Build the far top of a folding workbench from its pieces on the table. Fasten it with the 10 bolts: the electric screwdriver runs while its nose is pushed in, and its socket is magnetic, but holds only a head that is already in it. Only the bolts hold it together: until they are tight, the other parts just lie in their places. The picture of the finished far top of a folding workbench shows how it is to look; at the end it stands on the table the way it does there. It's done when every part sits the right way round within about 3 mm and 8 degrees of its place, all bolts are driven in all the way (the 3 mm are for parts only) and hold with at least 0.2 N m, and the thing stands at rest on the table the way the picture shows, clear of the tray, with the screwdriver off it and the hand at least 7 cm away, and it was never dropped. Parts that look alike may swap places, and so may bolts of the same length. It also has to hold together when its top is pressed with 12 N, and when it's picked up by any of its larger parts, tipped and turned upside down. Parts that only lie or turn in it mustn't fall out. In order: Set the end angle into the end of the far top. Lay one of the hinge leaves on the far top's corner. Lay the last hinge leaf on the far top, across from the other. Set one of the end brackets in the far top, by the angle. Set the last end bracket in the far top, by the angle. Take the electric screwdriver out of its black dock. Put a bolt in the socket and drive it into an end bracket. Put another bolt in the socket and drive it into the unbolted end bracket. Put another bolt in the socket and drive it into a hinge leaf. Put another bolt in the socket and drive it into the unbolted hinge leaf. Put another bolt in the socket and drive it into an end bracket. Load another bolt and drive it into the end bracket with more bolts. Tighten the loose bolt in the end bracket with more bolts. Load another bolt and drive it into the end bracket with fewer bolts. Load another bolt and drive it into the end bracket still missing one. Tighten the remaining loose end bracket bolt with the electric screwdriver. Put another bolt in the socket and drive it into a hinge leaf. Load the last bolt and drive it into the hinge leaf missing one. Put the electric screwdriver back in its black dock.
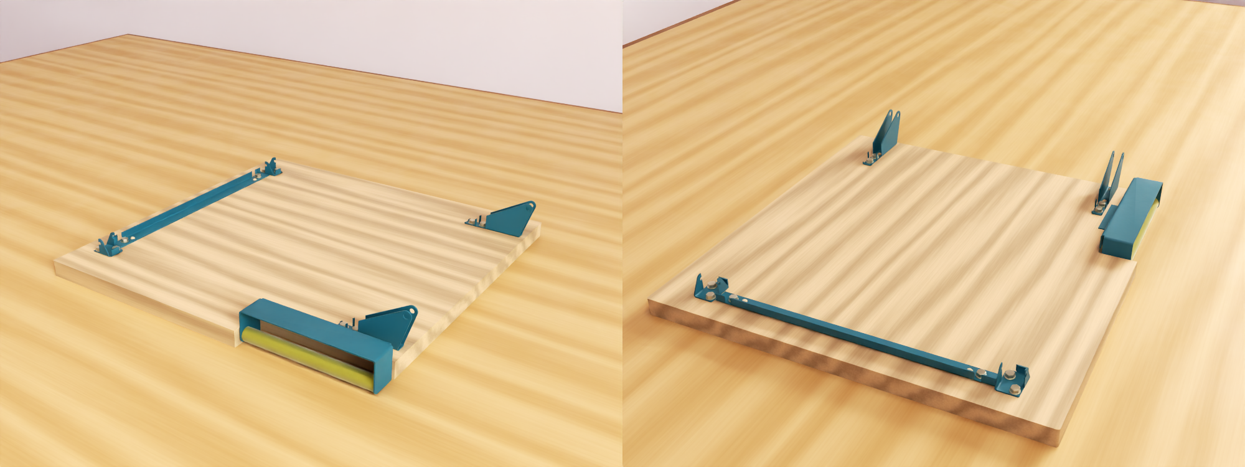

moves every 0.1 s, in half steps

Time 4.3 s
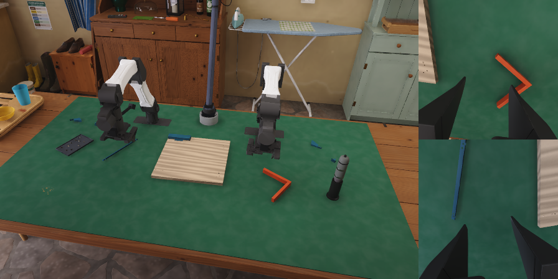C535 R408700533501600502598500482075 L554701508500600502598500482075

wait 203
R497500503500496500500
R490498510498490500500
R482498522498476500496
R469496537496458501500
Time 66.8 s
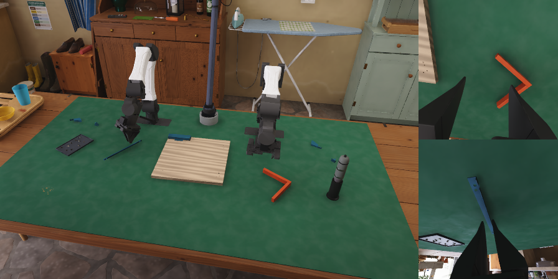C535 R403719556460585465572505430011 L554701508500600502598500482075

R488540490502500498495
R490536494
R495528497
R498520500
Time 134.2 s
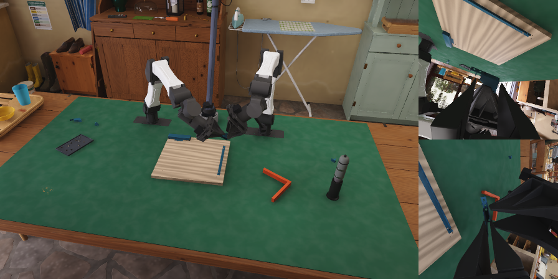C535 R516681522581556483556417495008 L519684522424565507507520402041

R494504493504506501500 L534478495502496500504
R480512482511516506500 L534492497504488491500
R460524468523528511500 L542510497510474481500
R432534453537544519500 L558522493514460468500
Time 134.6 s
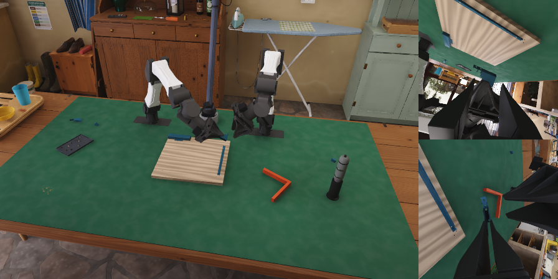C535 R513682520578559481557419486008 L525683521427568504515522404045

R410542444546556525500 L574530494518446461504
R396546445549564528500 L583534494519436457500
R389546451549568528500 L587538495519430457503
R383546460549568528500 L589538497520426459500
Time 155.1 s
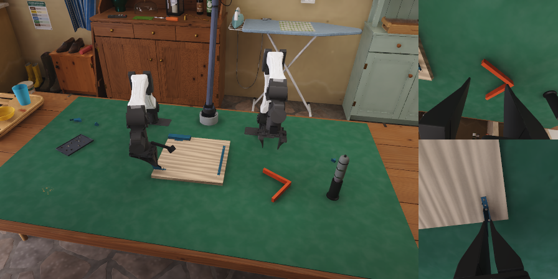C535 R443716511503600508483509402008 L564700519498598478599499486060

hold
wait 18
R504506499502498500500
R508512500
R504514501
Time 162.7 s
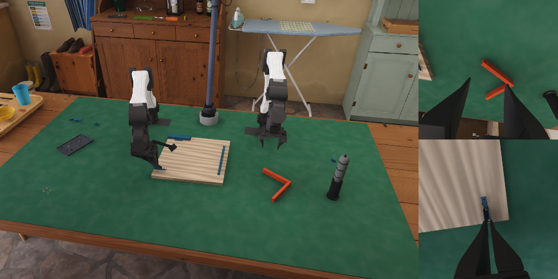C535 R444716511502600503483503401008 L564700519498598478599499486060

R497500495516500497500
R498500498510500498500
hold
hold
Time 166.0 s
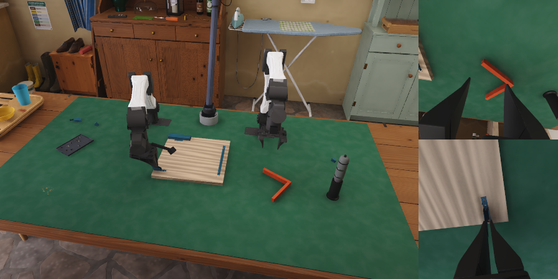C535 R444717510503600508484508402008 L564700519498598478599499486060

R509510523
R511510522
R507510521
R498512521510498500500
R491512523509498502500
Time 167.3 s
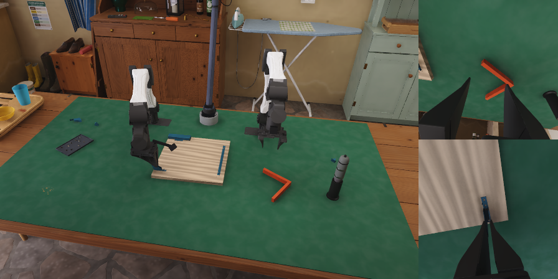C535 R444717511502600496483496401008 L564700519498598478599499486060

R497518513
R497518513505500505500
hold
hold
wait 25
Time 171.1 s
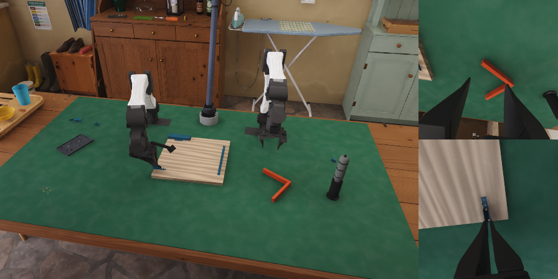C535 R443716511504600508484508402008 L564700519498598478599499486060

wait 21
R500500500
R500490500500500500500
R502478500500498500500
R516464500498490500500
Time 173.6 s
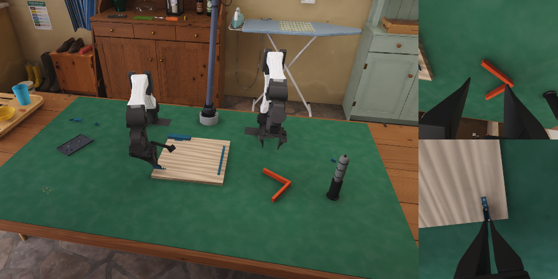C535 R444714511503600508484508402008 L564700519498598478599499486060

R538456504494478501500
R570460511490462500500
R596470520489450498500
R611474529487440499500
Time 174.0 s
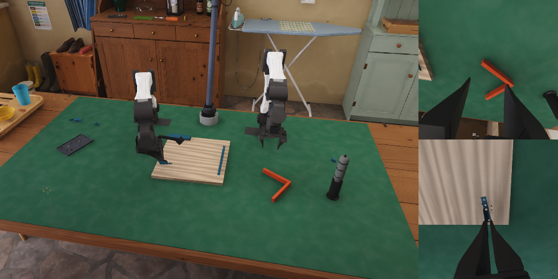C535 R454709512502600505503505400008 L564700519498598478599499486060

R612474533485436499500
R607478538485438499500
R599486540487442499500
R577504534491456498500
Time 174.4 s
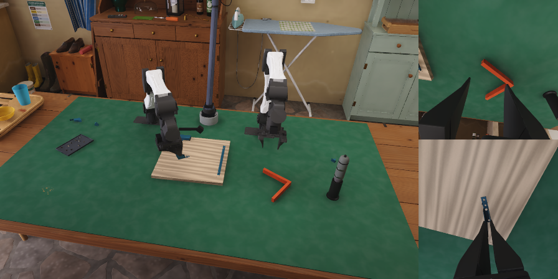C535 R472706518503600498538497408008 L564700519498598478599499486060

R553522527494468499500
R529538518
R512546510
R503544505500496500500
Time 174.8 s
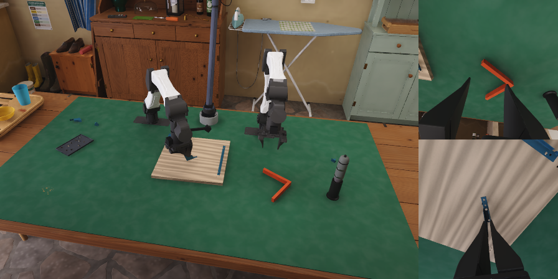C535 R479712522503600497550496414008 L564700519498598478599499486060

R498536502
R502520502500498502500
hold
hold
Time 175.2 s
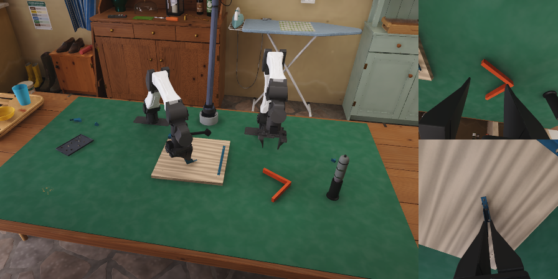C535 R479716522503600497551496414008 L564700519498598478599499486060

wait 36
R498506498500500500500
R497510497500500498500
R500514500
R498514500502500500500
R498512500
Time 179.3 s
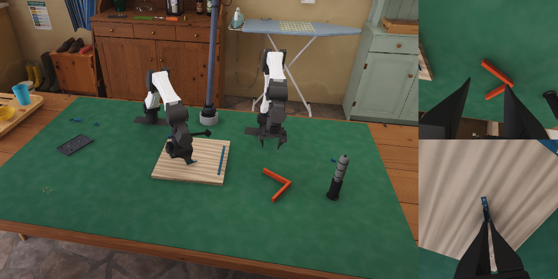C535 R479717522504600497551495414008 L564700519498598478599499486060

R498514500
R496516501
R496518501
R496520501502500502500
R495522503
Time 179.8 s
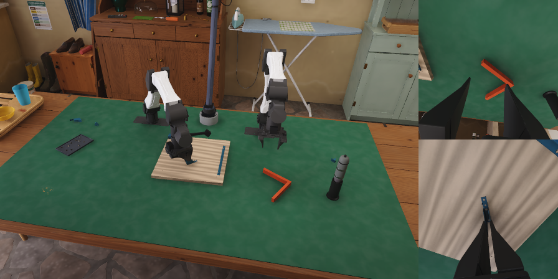C535 R479717522504600496551495414008 L564700519498598478599499486060

hold
hold
R494522501505500503500
hold
hold
hold
R494522501
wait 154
R496514501502500502500
R498504500500500500513
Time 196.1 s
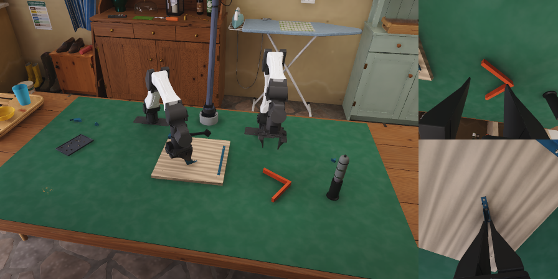C535 R479717522504600496551495414008 L564700519498598478599499486060

R498500500
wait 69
R498502498
R497502497
R493504495500502502500
R489506494
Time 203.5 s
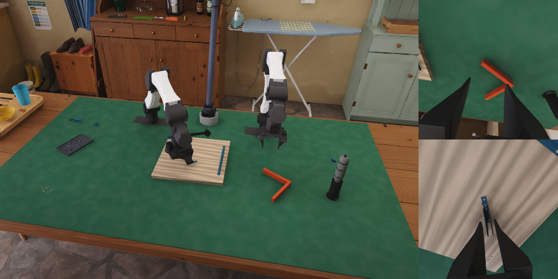C535 R478717522504600496551495414021 L564700519498598478599499486060

R488508492
R490508494
R493508495502500502500
hold
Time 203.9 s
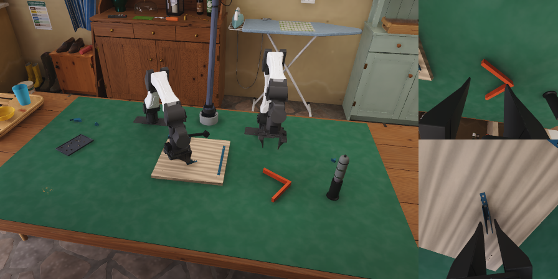C535 R477718521504600497550495414021 L564700519498598478599499486060

R498504498500500502500
hold
R495502497500500502486
hold
hold
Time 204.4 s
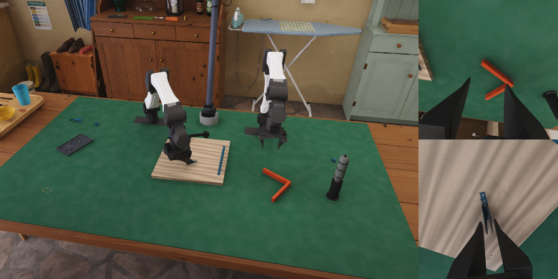C535 R477718521503600497550496414021 L564700519498598478599499486060

hold
hold
hold
hold
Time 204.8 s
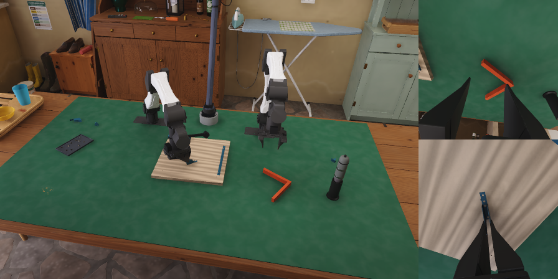C535 R477718521503600497550496414008 L564700519498598478599499486060

R498502498500500500497
hold
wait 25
R500500500
R500488500
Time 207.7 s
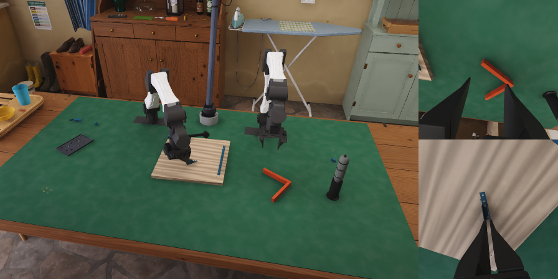C535 R477718521503600497550496414008 L564700519498598478599499486060

R497474497498502500500
R490458492498506498500
R479450488500512498500
R459456482504524499500
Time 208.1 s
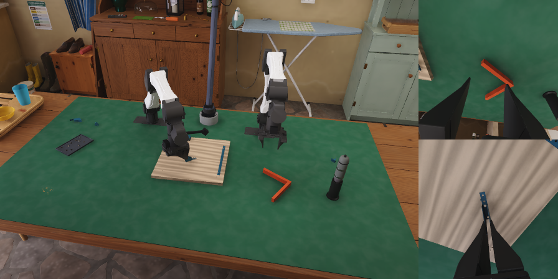C535 R475713520503600497546496412008 L564700519498598478599499486060

R437468475508536500500
R413480468510550500500
R401490467511558502500
R391498471513562501500
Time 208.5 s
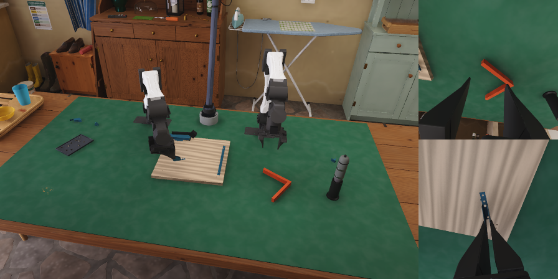C535 R460709515502600502519502402008 L564700519498598478599499486060

R392500473513560501500
R401508479512554499500
R415518486510548500500
R443528492506534501500
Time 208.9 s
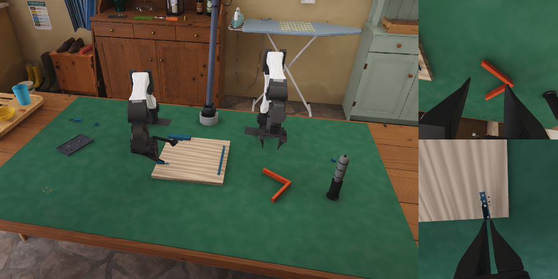C535 R444710511503600507488507401008 L564700519498598478599499486060

R465540499
R484538501504510499500
R494528501
R500516500
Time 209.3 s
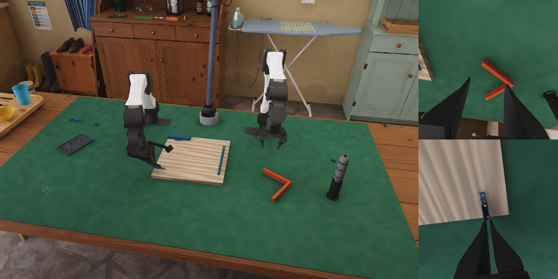C535 R441716511503600508483509402008 L564700519498598478599499486060

hold
hold
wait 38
R502508502500500498500
R506514501502498498500
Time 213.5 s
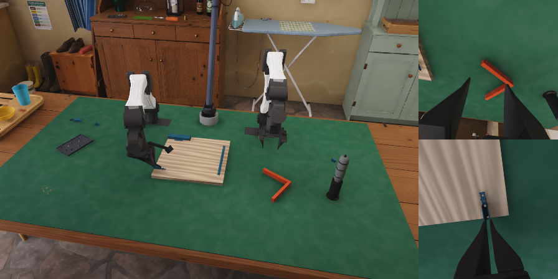C535 R441717511503600508483509402008 L564700519498598478599499486060

R506516501502498500500
R504512499500498500500
R502510500
R503512503
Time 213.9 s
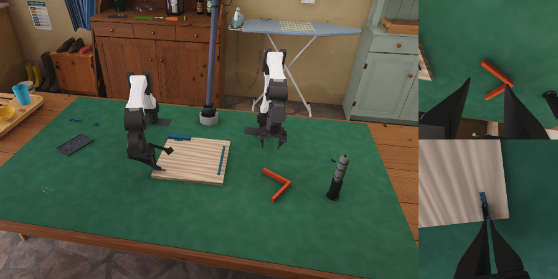C535 R441718511504600508484509402008 L564700519498598478599499486060

R504510509502498500500
R503510514504498501500
R505510515506498501500
R506510517508498500500
R508510517
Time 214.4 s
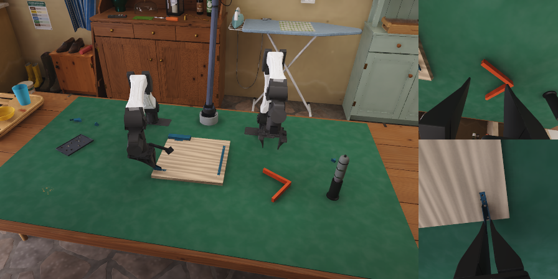C535 R442718512504600508484509402008 L564700519498598478599499486060

R510510516508498498500
R504510518508500500500
R495508515
R487510517505500505500
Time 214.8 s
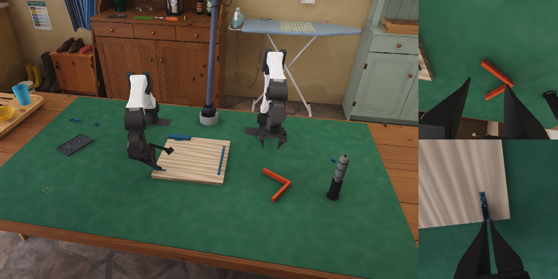C535 R441719512504600509483509402008 L564700519498598478599499486060

R486512519504500507500
R488512521500500508500
R497512523497498507500
R498514521495498505500
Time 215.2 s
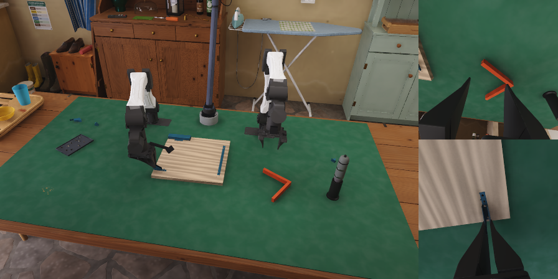C535 R442718512503600503484503401008 L564700519498598478599499486060

R502514518495498505500
R501514514495498505500
R498514509497500505500
R495514507499500506500
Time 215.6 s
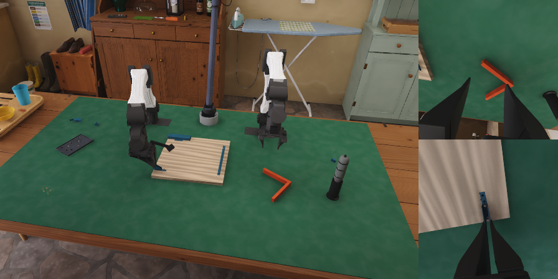C535 R442718512501600498484498401008 L564700519498598478599499486060

R495514507
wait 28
R497506505503500503500
R500494500500500500500
R499490496502500500500
R497494497510500498500
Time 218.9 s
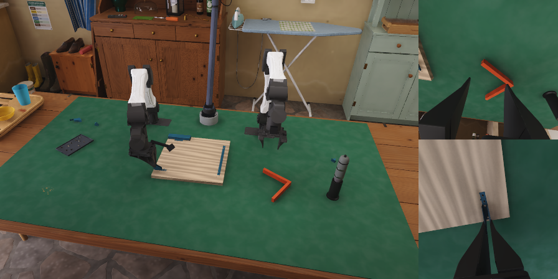C535 R441718512502600497483498401008 L564700519498598478599499486060

R497496495516500497500
R495498495520500496500
R495498497518500496500
R496500499
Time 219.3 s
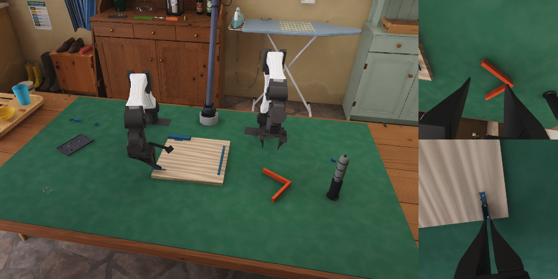C535 R441717511504600507483508402008 L564700519498598478599499486060

hold
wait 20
R502504500
R504506499500498502500
R502510500
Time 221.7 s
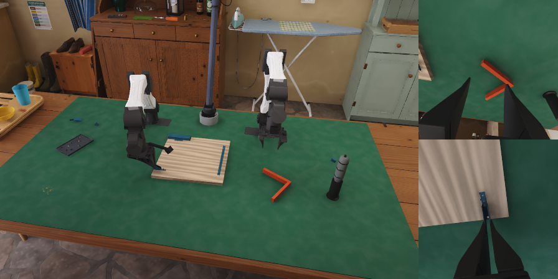C535 R441717511504600508484508402008 L564700519498598478599499486060

R500514502502500502500
R503516505
R502516508504498501500
R500514510
R501512514506498501500
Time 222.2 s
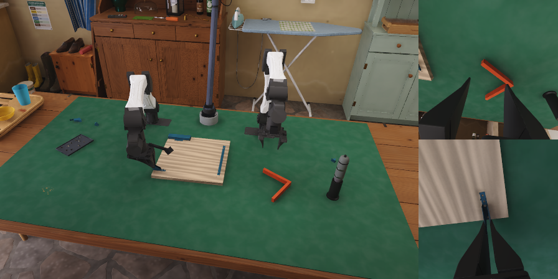C535 R441718511503600508484508402008 L564700519498598478599499486060

R504512520
R507512521509498502500
R507514521508498500500
R509512521
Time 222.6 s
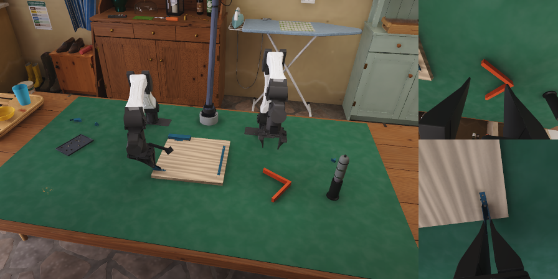C535 R441718511503600507484508402008 L564700519498598478599499486060

R505512521
R495514522511498502500
R489516523509498504500
R489516525508498507500
R494516528503498505500
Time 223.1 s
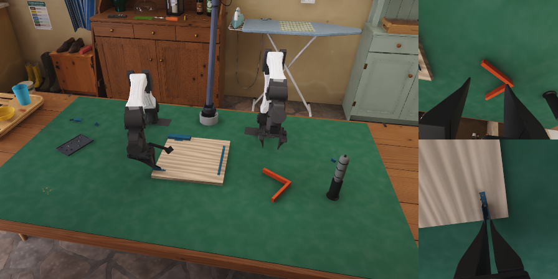C535 R441718511503600505484506401008 L564700519498598478599499486060

R496516528501500506500
R500518527499500504500
R505518523499498504500
R504518520497498505500
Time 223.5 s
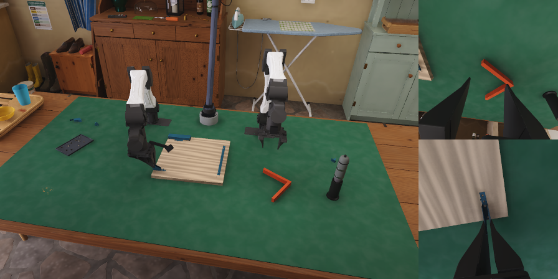C535 R441718511502600498483498401008 L564700519498598478599499486060

R501518514499498506500
R499520513
R497520513505500505500
hold
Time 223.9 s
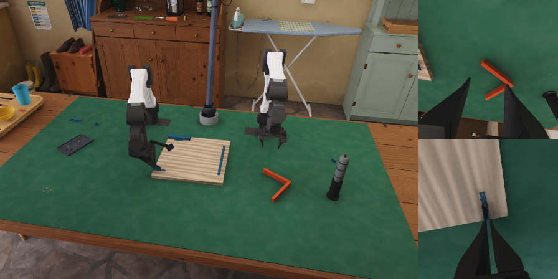C535 R441718511501600495483495402008 L564700519498598478599499486060

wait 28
R498508509505500503500
R500492502500500500500
R500490498504500499500
R500494498512500497500
R501496496518498496500
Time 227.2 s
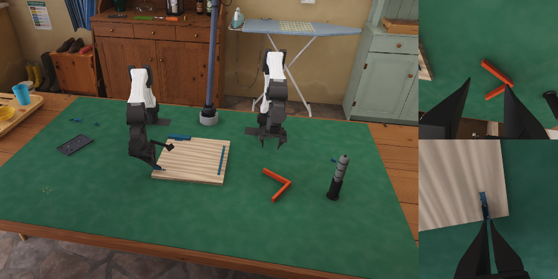C535 R441717512502600498483498401008 L564700519498598478599499486060

R501498496521498495500
R499498496518500496500
hold
hold
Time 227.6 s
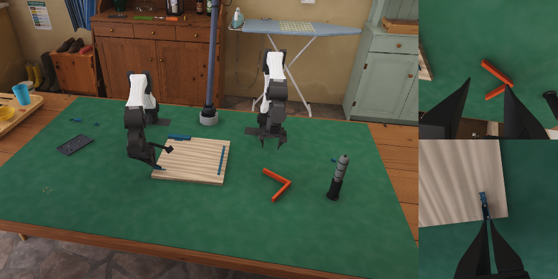C535 R441717511504600508483508402008 L564700519498598478599499486060

hold
hold
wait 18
R502504500502498500500
R506508499
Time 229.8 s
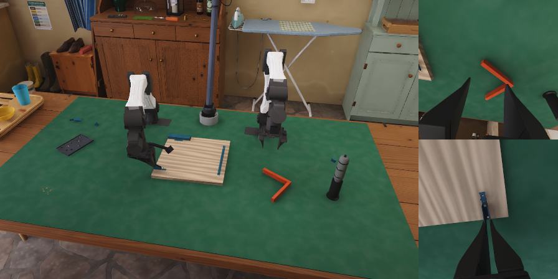C535 R442717511504600508484509402008 L564700519498598478599499486060

R504512499
R502512502
R503512503
R501512506502500502500
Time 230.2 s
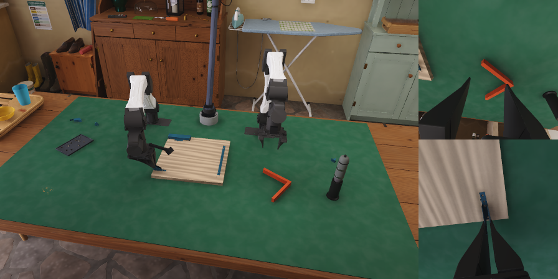C535 R442718511504600508484508402008 L564700519498598478599499486060

R500512510
R501508516504498501500
R502508520506498501500
R504510520509498502500
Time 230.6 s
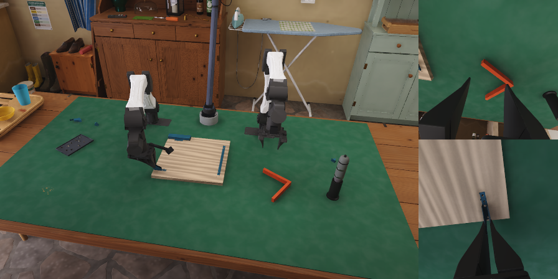C535 R442718512504600508484509402008 L564700519498598478599499486060

R506510517508498500500
R509508514
R505510515
R495510515506500501500
R487512517507500503500
R486514521505498505500
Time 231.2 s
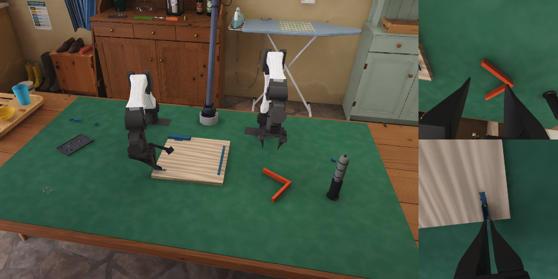C535 R441718512503600508484508402008 L564700519498598478599499486060

R491514523501498506500
R497514523499500506500
R498514521497500505500
R504514520495498505500
